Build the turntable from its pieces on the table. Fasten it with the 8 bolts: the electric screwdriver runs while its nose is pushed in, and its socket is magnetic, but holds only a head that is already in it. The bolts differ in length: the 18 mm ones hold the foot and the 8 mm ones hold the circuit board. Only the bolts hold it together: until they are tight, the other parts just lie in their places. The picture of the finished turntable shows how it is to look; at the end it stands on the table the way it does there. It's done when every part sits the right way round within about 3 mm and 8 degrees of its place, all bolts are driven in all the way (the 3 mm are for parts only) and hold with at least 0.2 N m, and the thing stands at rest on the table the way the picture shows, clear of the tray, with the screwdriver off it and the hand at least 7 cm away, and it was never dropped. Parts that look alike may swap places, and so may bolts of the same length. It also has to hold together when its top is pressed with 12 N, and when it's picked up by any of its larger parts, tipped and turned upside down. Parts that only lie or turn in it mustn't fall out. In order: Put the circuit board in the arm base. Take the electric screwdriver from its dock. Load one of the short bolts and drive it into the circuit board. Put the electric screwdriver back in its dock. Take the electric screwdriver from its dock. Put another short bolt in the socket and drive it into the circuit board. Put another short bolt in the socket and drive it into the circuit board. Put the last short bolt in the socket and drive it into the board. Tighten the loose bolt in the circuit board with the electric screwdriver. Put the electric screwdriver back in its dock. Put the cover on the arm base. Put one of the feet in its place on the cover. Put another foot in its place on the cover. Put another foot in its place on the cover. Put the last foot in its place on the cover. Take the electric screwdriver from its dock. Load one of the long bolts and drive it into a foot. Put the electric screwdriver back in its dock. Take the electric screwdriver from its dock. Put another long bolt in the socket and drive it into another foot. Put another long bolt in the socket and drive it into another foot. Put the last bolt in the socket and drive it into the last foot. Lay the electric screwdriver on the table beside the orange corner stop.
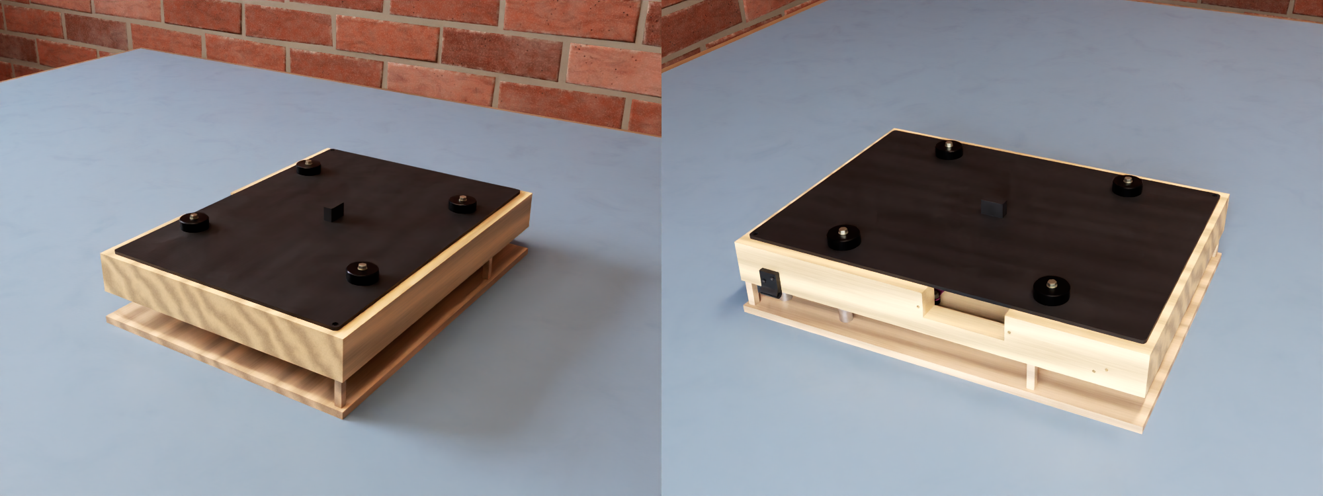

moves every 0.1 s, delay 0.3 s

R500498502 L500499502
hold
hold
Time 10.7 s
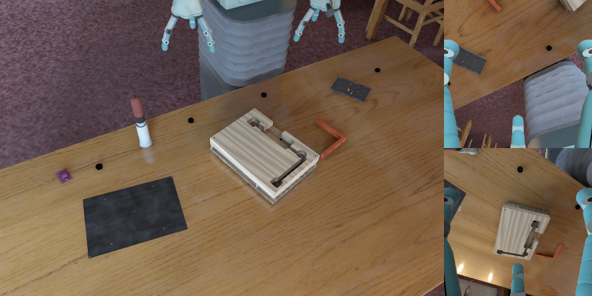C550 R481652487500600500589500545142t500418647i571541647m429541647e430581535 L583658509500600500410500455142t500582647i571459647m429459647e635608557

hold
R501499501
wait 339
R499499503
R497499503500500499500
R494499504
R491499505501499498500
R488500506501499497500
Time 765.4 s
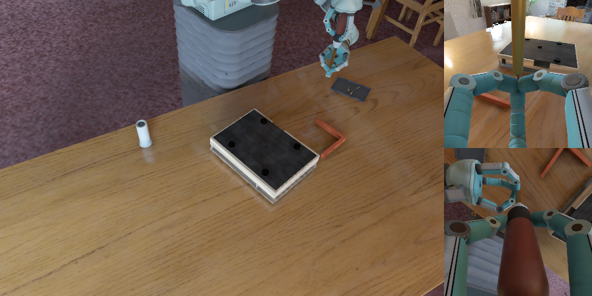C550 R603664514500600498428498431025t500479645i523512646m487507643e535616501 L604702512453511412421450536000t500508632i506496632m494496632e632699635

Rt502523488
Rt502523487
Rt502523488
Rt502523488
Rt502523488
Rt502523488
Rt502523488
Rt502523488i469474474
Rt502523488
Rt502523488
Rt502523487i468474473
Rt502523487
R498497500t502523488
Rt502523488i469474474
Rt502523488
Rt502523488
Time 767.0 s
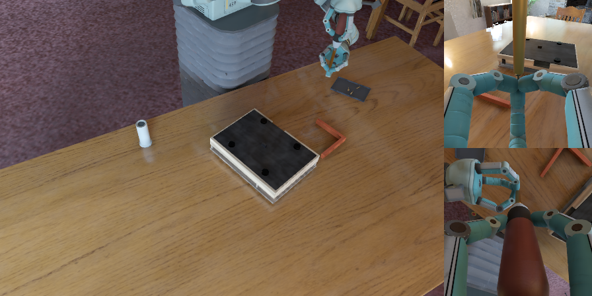C550 R602664514500600498428498431025t500479645i523512646m487507643e535616500 L604702512453511412421450536000t500508632i506496632m494496632e632699635

Rt502523487i468474473
Rt502523487
Rt502523488
Rt502523488i469474474
Rt502523488
Rt502523488
Rt502523487i468474473
Rt502523487
Rt502523488
Rt502523488i469474474
Rt502523488
Rt502523488
Rt502523487i468474473
R498498501t502523487
Rt502523488
Rt502523488i469474474
Rt502523488
Rt502523488
Rt502523487
Rt502523487
Rt502523487
Rt502523488
Rt502523488
Rt502523488
Rt502523487
Rt502523487
Rt502523487
Rt502523488
Rt502523488
R499498501t502523488
Rt502523487
Rt502523487
Rt502523487
Rt502523487
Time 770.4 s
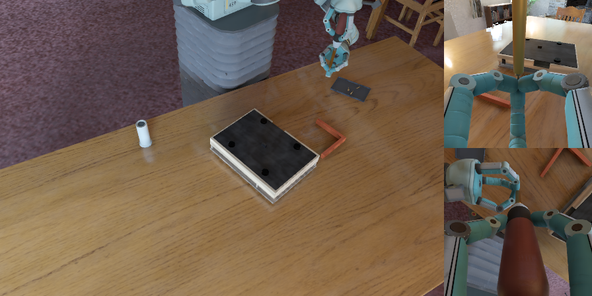C550 R602664514500600498428498431025t500479645i523512646m487507643e535616501 L604702512453511412421450536000t500508632i506496632m494496632e632699635

Rt502523488
Rt502523488
Rt502523487
Rt502523487
Rt502523487
Rt502523487
Rt502523488
Rt502523488
Rt502523487
Rt502523487
Rt502523487
Rt502523487
R498499500t502523487
R497500500t502523488
R497501500t502523488
Rt502523487
Rt502523488
Rt502523488
R498496501t502523488
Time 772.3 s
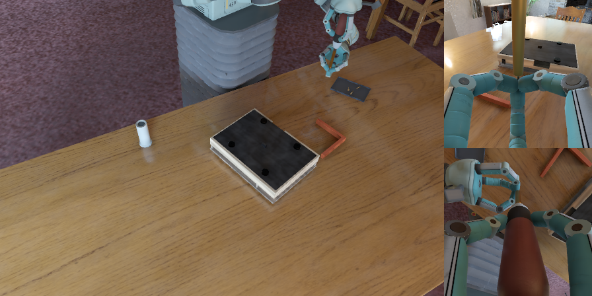C550 R602664514500600498428498431025t500479645i523512646m487507643e535616500 L604702512453511412421450536000t500508632i506496632m494496632e632699635

R499494501t502523488
R499490501t502523487
R498488500t502523487
R497484500t502523487
R497481500t502523487e502494506
R498481500t502523487 Lt500497498i496503497
R498482501t502523487 Li495503497m505503497
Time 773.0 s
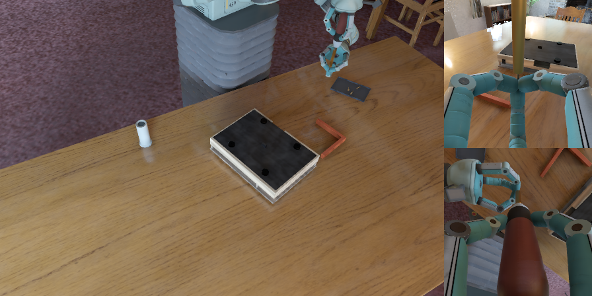C550 R603663514500600498428498431025t500479645i523512646m487507643e535615501 L604702512453511412421450536000t500508632i506496632m494496632e632699635

R498500500t502523487 Lt500496498i495504496
Rt502523487 Lt500495497i494504495m506504496
Rt502523487
Rt502523487
Rt502523487 Li494504495
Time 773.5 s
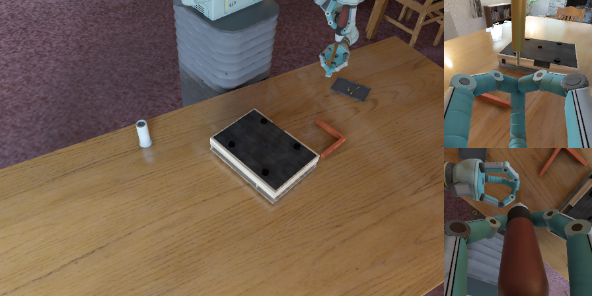C550 R602657514500600498427498431025t500479645i523512646m487507643e535612503 L604702512453511412421450536000t500508632i506496632m494497631e632699635

Rt502523487
R498495501t502523487
R498492501t502523487
R498489501t502523487
R498489501t502523487
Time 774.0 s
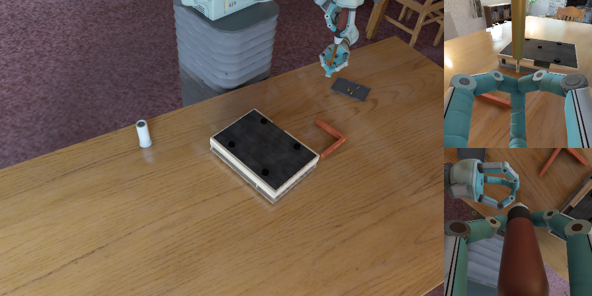C550 R602660514500600498428498431025t500479645i523512646m487507643e535614502 L604702512453511412421450536000t500508632i506496632m494497631e632699635

R498491501t502523487
Rt502523487
R498496501t502523487
Rt502523487
Rt502523487
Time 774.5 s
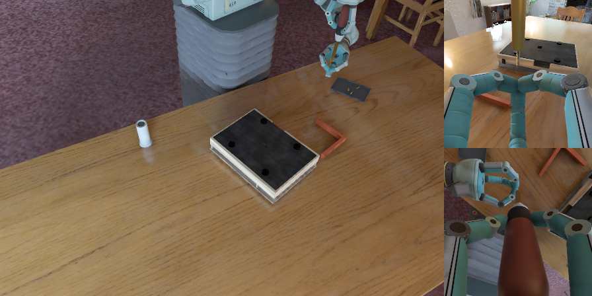C550 R602657514500600498427498431025t500479645i523512646m487507643e535612503 L604702512453511412421450536000t500508632i506496632m494497631e632699635

Rt502523487
Rt502523487
Rt502523487
Rt502523487
Rt502523487
Rt502523487
Rt502523487
Rt502523487
Rt502523487
Rt502523487
Rt502523487
Rt502523487
Rt502523487
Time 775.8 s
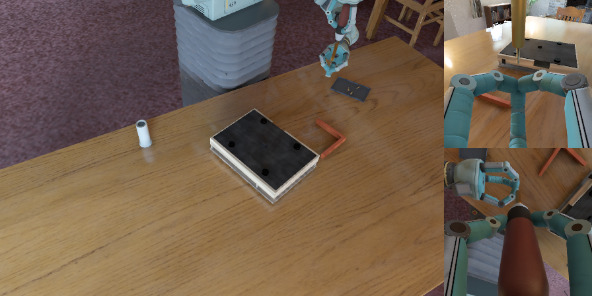C550 R602656514500600498428498431025t500479645i523512646m487507643e535611503 L604702512453511412421450536000t500508632i506496632m494497631e632699635

Rt502523487
Rt502523487
Rt502523487
Rt502523487
Rt502523487
Rt502523487
Rt502523487
R495496496500502500500t502523487 L500500502502500499500t500496498i495504496m505503497
R491494490500504500500t502523487 L504502504506500498500t500499499i499501498m501501499
R482497479500508500500t502523487 L509505508510499496500t500504500i504499500m496498500
R474503467500513499500t502523487 L513508512515499494500t500504501i505498501m495497501
R466510456500517499500t502523487 L516511514518499492500
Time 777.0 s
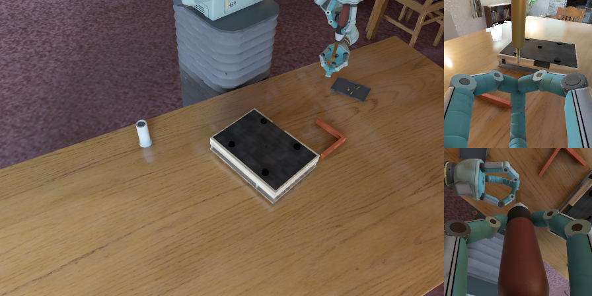C550 R602656514500600498427498431025t500479645i523512646m487507643e535611503 L604702512453511412421450536000t500508632i506496632m494497632e632699635

R462514449500520499500t502523487 L518512515521499491500
R460516445500521500500t502523487 L520514515522499491500t500501500
R459517443500522500500t502523487 L522514516523498491500
R460517442500522500500t502523487 L523515517523498491500
R461516442500522500500t502523487 L523515517523498490500
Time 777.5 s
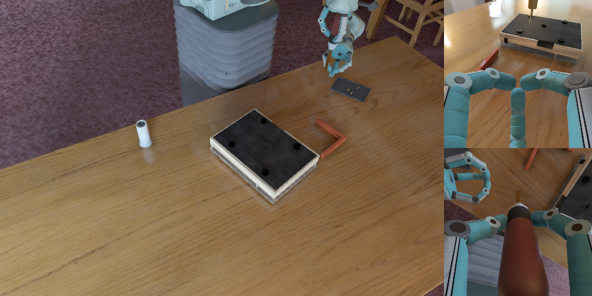C550 R593659501500600498416499445025t500479645i523512646m487507643e525613492 L609707517456532416417450525008t500512633i510494633m489494632e638687637

R461516442500522500500t502523487 L522515516523498490500
R461515442500522500500t502523487e469517480 L521514516523498490500
R460516442500522500500t502523487 L520513516523498490500
R459517443500522500500t502523487 L520513516523498490500
R459517444500522500500t502523487 L519513516523498490500
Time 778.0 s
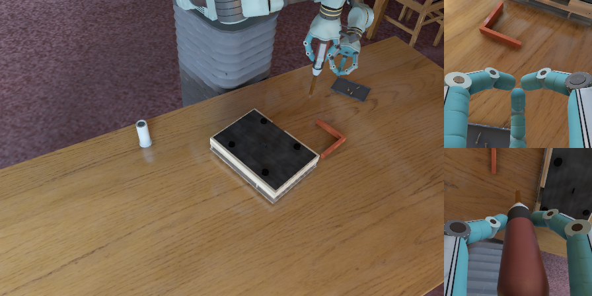C550 R578666478500600498404499473025t500479645i523512646m487507643e509619480 L619714523463561430411456508009t500512633i511494633m489494632e643676635

R459517445500522500500t502523487 L520513515523497490500
R459517446500522500500t502523487 L520514515523497489500
R459516445499522500500t502523487i469473474 L520515514522497489500
R461515446499521500500t502523487m512494493 L520516515522497489500
R462516446499521501500t502523487 L520515514521497489500
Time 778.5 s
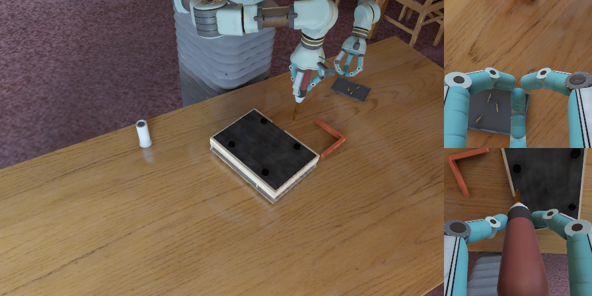C550 R562674454499600499400499504025t500479645i523512646m487507643e495625473 L628721530475584452405468493009t500512633i511494633m489494632e646668629

R466515450500519501500t502523487 L519513514520497490500
R469513455499517500500t502523487 L517512513518498491500
R475513464499514500500t502523487i469474474 L514510511516498493500
R480514474499511500500t502523487 L511508509513498494500
R487515485t502523487 L508506507510499495500
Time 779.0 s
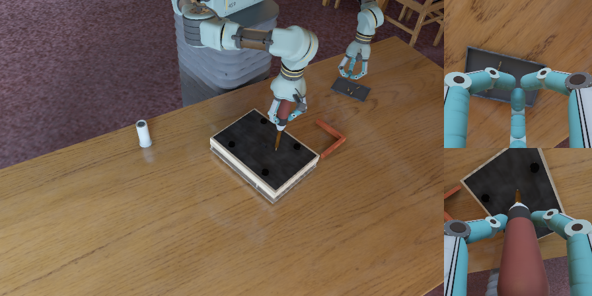C550 R547681432498600499406498533025t500479645i523512646m487507643e489630470 L637728537490597479403486482009t500512633i511494633m489494632e647663619

R493514494t502523487 L506504505507499496500
R497510499t502523487 L504502503505500497500
Rt502523487 L502500502
Rt502523487
Rt502523487
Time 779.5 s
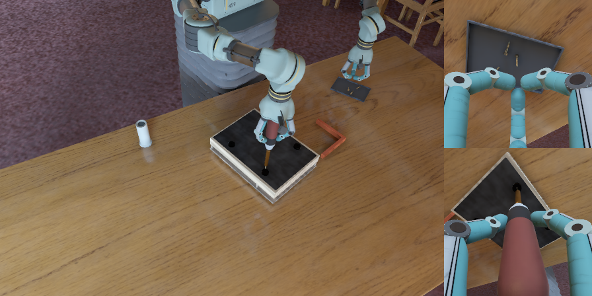C550 R540688421498600500411498546025t500479645i523512646m487507643e489634470 L642732541498600497402498479009t500512633i511494633m489494632e646661612

Rt502523487
Rt502523487
Rt502523487m512493493
R499498502t502523487
Rt502523487
Rt502523487
Rt502523487
Rt502523487
Rt502523487
Rt502523487
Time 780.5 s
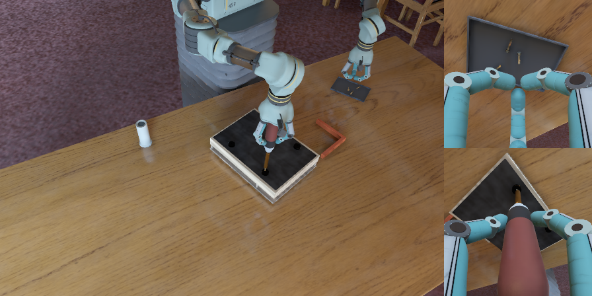C550 R540690421498600499411499546025t500479645i523512646m487507643e489635469 L643733541500600499402500479009t500512633i511494633m489494632e646660611

Rt502523487
Rt502523487
Rt502523487
Rt502523487
Rt502523487
Rt502523487
Rt502523487
Rt502523487
Rt502523487
Rt502523487
Rt502523487
Rt502523487
Rt502523487
Rt502523487
Rt502523487
Rt502523487
Rt502523487
Rt502523487
Rt502523487
R499499503t502523487
R500501503t502523487
R501502503t502523487
R501502503t502523487
R501501503t502523487
Rt502523487
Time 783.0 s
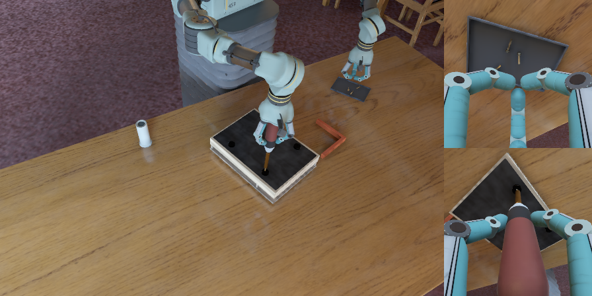C550 R540690421498600499411499546025t500479645i523512646m487507643e489635469 L643733541500600499402500479009t500512633i511494633m489494632e646660611

Rt502523487
Rt502523487
Rt502523487
Rt502523487
Rt502523487
Rt502523487
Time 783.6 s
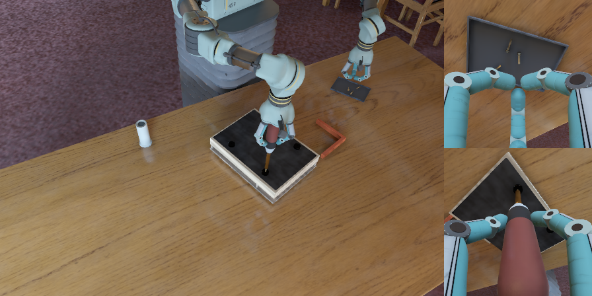C550 R540691421498600499411499546025t500479645i523512646m487507643e489636469 L643733541500600499402500479009t500512633i511494633m489494632e646660611

Rt502523487
Rt502523487
Rt502523487
Rt502523487
Rt502523487
Rt502523487
Rt502523487
Rt502523487
Rt502523487
Rt502523487
Rt502523487
Rt502523487
R498497501t502523487
Rt502523487
Rt502523487
Rt502523487
Rt502523487
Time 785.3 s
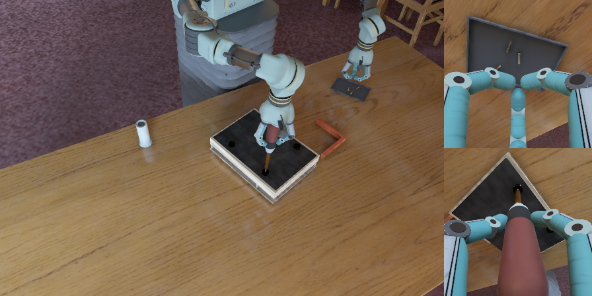C550 R540691421498600499411499546025t500479645i523512646m487507643e489636469 L643733541500600499402500479009t500512633i511494633m489494632e646660611

R499498502t502523487
Rt502523487
Rt502523487
Rt502523487
Rt502523487
Rt502523487
Rt502523487
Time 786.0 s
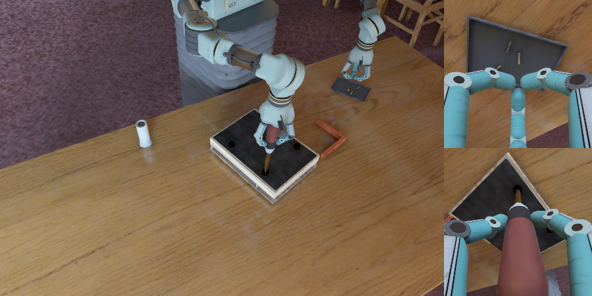C550 R540691421498600499411499546025t500479645i523512646m487507643e490636469 L643733541500600499402500479009t500512633i511494633m489494632e646660611

Rt502523487
Rt502523487
Rt502523487
Rt502523487
Rt502523487
Rt502523487
Rt502523487
Rt502523487
Rt502523487
R499499502t502523487
R499501503t502523487
R499502503t502523487
R498502503t502523487
R498502503t502523487
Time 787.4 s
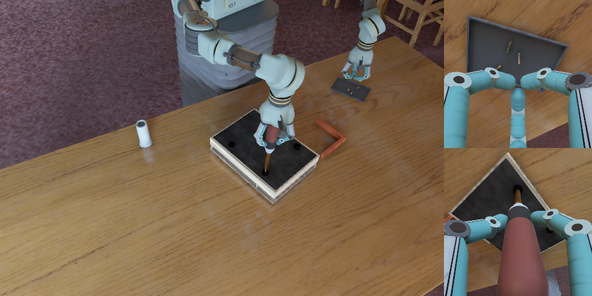C550 R540691421498600499411499546025t500479645i523512646m487507643e490636469 L643733541500600499402500479009t500512633i511494633m489494632e646660611

R498501503t502523487
R499502503t502523487m512494493
R499502503t502523487
R499502503t502523487
R498501502t502523487
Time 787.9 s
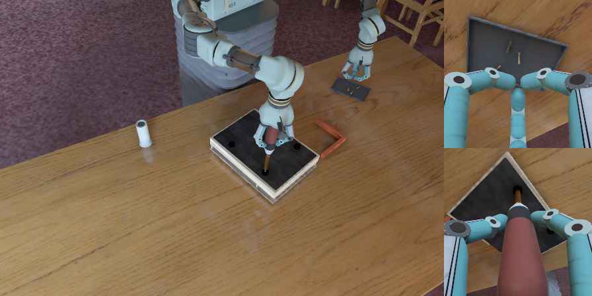C550 R540693422498600499411499546025t500479645i523512646m487507643e489637469 L643733541500600499402500479009t500512633i511494633m489494632e646660611

Rt502523487
Rt502523487
R499499502t502523488
Rt502523488
Rt502523488i470474475
R499498502t502523487
Rt502523487
Rt502523487
Rt502523487
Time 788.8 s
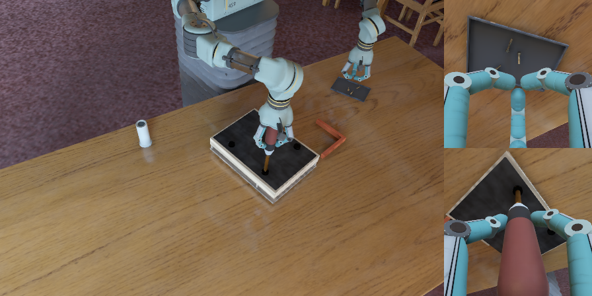C550 R540694422498600499411499546025t500479645i523512646m487507643e488638469 L643733541500600499402500479009t500512633i511494633m489494632e646660611

Rt502523487
Rt502523487m512493493
Rt502523487
Rt502523487
Rt502523487i469473474
Rt502523487
Rt502523488
Rt502523488i470474475
Rt502523488
Rt502523488
Rt502523487i469474474
Rt502523487
Rt502523487
Rt502523487i470474475
Rt502523487
Rt502523487
Rt502523487i469474474
Rt502523487
Rt502523487
Rt502523487i470474475
Rt502523487
Rt502523487
Rt502523487i469474474
Rt502523487
Rt502523487
Rt502523487i470474475
R499499502t502523487
R499502502t502523487
R499505502t502523487i469474474
R498507501t502523487i470474475
R498509501t502522488
R498509501t502522488
R499508501t502523488
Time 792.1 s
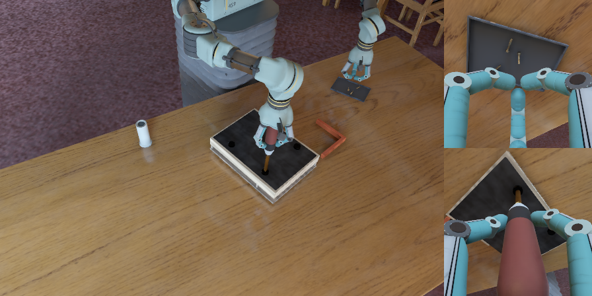C550 R540694422498600499411499546025t500479644i523512646m487507643e488638469 L643733541500600499402500479009t500512633i511494633m489494632e646660611

R499508501t502522488
R498509501t502522488
R498510501t502522488
R497511501t502522488
R497511499t502521488i462483476m507488493
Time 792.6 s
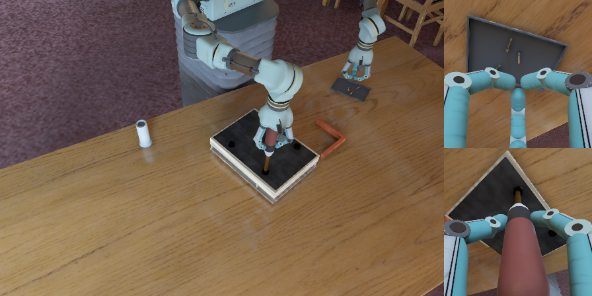C550 R540696422498600499411499546025t500479644i523512646m487507643e488639469 L643733541500600499402500479009t500512633i511494633m489494632e646660611

R496510500t503514492i454496478m506491495
R493510502t500507495i456501481m515491487
R493511503t500508495m515493488
R494513503t500509495
hold
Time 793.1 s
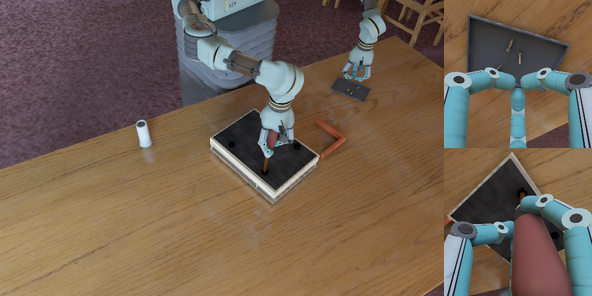C550 R542697422500600498410501544017t500491639i534492643m494503639e488640469 L643733541500600499402499479009t500512633i511494633m489494632e646661611

R495513502
R495514502
R494514502503501503500
R494514503
hold
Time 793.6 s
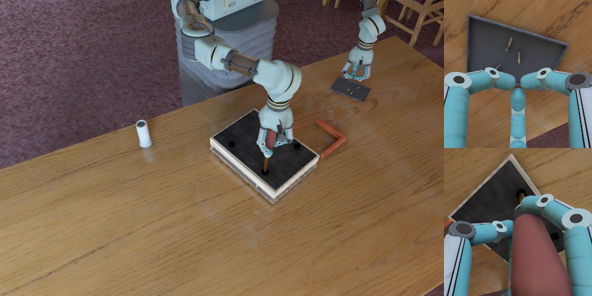C550 R541697421501600496411502545018t500489640i534493643m493501639e487640468 L643733541500600499402499479009t500512633i511494633m489494632e646660611

hold
R494514502
hold
hold
hold
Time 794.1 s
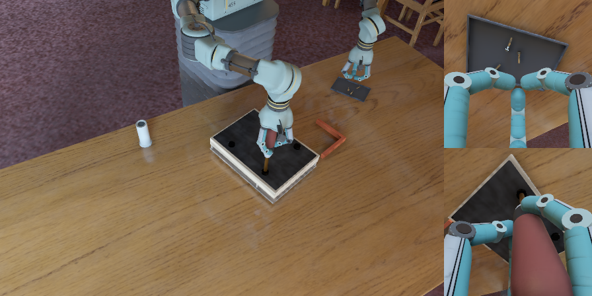C550 R541697422501600496411503546018t500490640i534493643m493501639e487640468 L643733541500600499402499479009t500512633i511494633m489494632e646660611

hold
R494514502
hold
hold
R494514503
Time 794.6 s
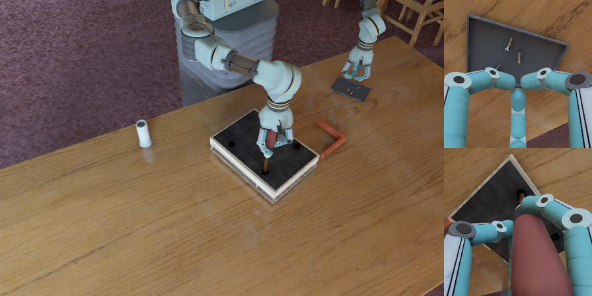C550 R541697421501600496411502546018t500489640i534493643m493501639e487640468 L643733541500600499402499479009t500512633i511494633m489494632e646660611

hold
hold
hold
R494514502
hold
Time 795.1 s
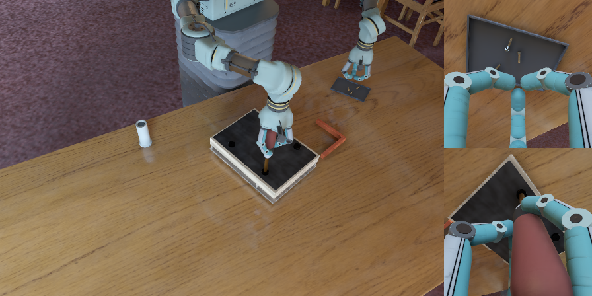C550 R541697421501600496411503546018t500489640i534493643m493501639e487641468 L643733541500600499402499479009t500512633i511494633m489494632e646660611

hold
hold
hold
R494514503
hold
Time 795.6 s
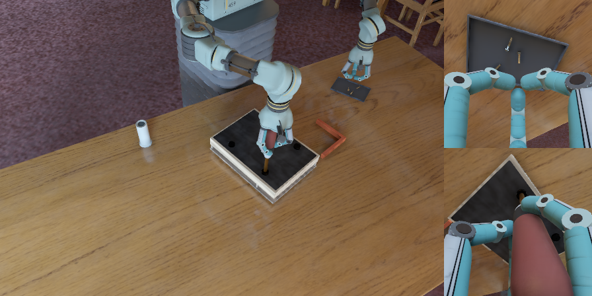C550 R541697421501600496411503546018t500489640i534493643m493501639e487641468 L643733541500600499402499479009t500512633i511494633m489494632e646660611

R494514503
hold
R494514502
hold
hold
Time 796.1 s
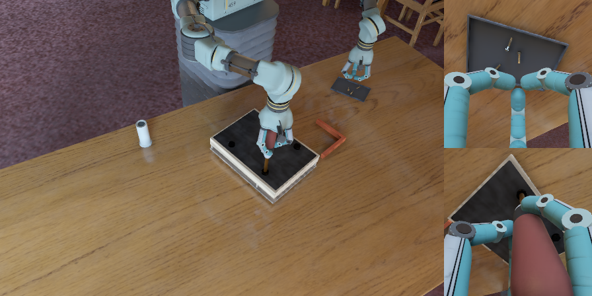C550 R541698421501600496411503546018t500489640i534493643m493501639e486641468 L643733541500600499402499479009t500512633i511494633m489494632e646660611

hold
R494514503
hold
R494514503
hold
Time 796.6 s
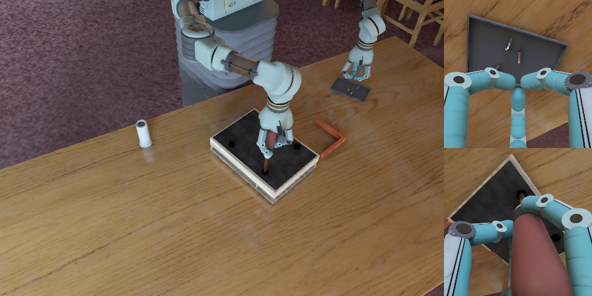C550 R541698421501600496411503546018t500489640i534493643m493501639e487641468 L643733541500600499402499479009t500512633i511494633m489494632e646660611

R494514502
hold
hold
hold
R494514503
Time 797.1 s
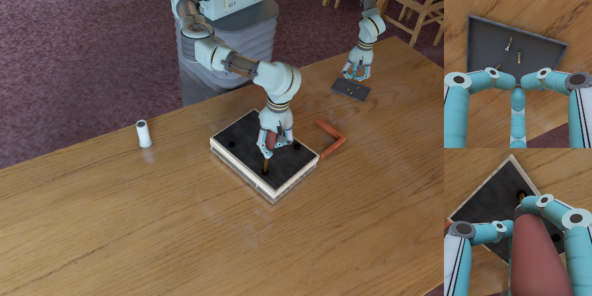C550 R541698421501600496411503546018t500489639i534493643m493501639e486641468 L643733541500600499402499479009t500512633i511494633m489494632e646660611

Ri456501481
R493514502
hold
hold
hold
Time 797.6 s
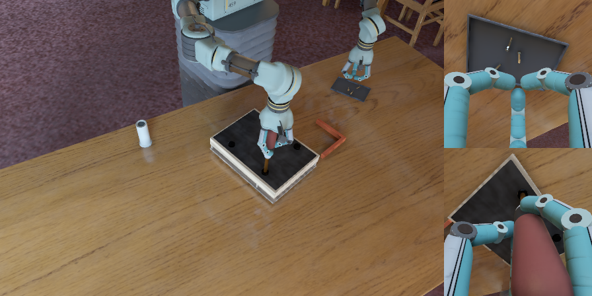C550 R542698422501600496411503545017t500491639i533492643m494504639e487641468 L643733541500600499402499479009t500512633i511494633m489494632e646660611

hold
hold
R493515503
hold
R493514503
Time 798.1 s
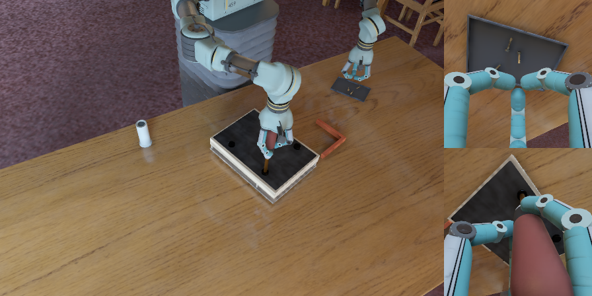C550 R542698421501600496411503545018t500490639i533493643m493501639e486641468 L643733541500600499402499479009t500512633i511494633m489494632e646660610

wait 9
Re514484504
hold
R493514502
hold
Rm515494489
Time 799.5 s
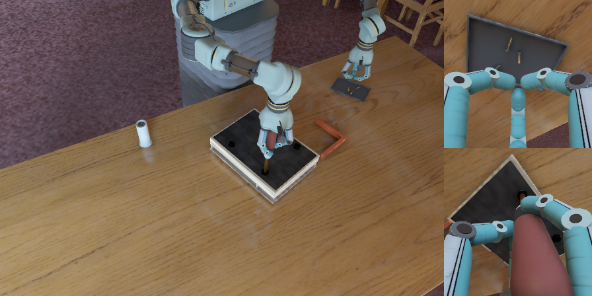C550 R542698422501600496411503545018t500490639i533493643m493501639e486640468 L643733541500600499402499479009t500512633i511494633m489494632e646660611

hold
hold
hold
hold
hold
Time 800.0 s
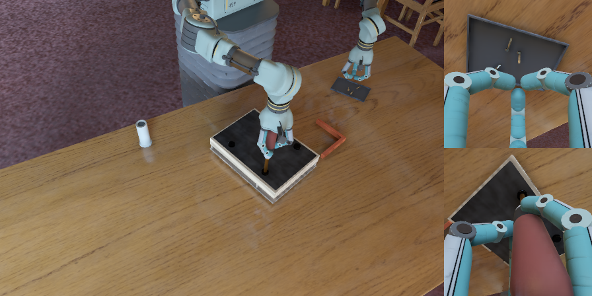C550 R542698421501600496411503546018t500490639i533493643m493501639e487635469 L643733541500600499402499479009t500512633i511494633m489494632e646661611

hold
hold
R493515503t500505497i472497490m509496494
Rt500501500i497500500m501500500
Rt500499500i501501500m499501500
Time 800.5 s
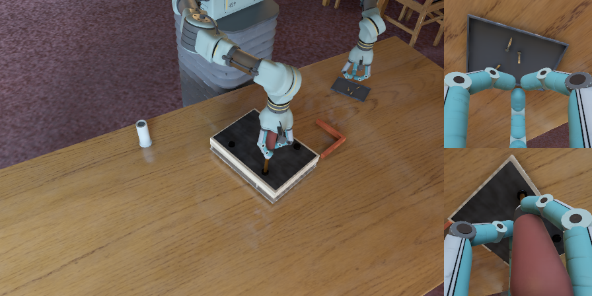C550 R542698421501600496411503546018t500490639i533493643m493501639e487635469 L643733541500600499402499479009t500512633i511494633m489494632e646661611

Rt500498500i502501500m498502500
Rt500497500i502501500m497503501
Rt500491502i503506501m489507503
Rt500476505i508516502m479514506
Rt500464505i512527502m473517506
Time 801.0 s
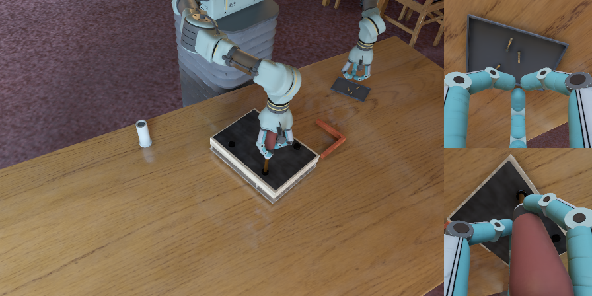C550 R541699421500600496411502546023t500486640i537495643m492502639e488635469 L643733541500600499402499479009t500512633i511494633m489494632e646661611

Rt500474504i510531501m478514505
Rt500489501i508525499m486509502
Rt500500501i504517499m493505501
Ri500512499
Ri498507500
